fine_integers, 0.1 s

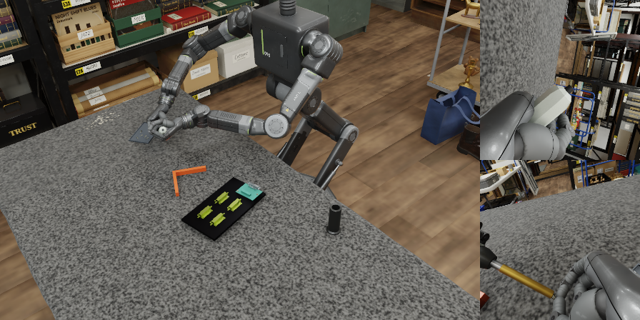R 545 -189 69, 19 72 -67, 95 -32 -7, 0, tips 19 40 106, 19 52 108, 6 45 62, -10 43 56, -22 42 51. L 639 -94 216, 71 -54 45, -69 -40 61, 0, tips 35 -65 102, 20 -40 65, 5 -38 66, -10 -34 61, -22 -33 58. Base. Camera 1223 1295 1155, -46 -64 -61, -78 62 -5
54539,-18865,6895,-20254,-14107,-8375,0,1854,3986,10600,1911,5192,10761,637,4486,6240,-995,4272,5571,-2175,4195,5078,63913,-9359,21593,12468,576,15436,0,3455,-6456,10192,2017,-3991,6516,546,-3833,6551,-963,-3446,6117,-2220,-3266,5829,0,0,0

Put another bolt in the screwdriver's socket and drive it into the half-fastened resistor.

54692,-18496,7156,-20237,-14114,-8388,0,1861,5191,9884,2211,3907,9845,635,4491,6329,-1004,4274,5574,-2137,4194,5076,63911,-9380,21645,12511,592,15414,0,3427,-6485,10200,2110,-4724,5774,499,-4739,5875,-1083,-4255,5518,-2304,-4166,4823,3,11,1
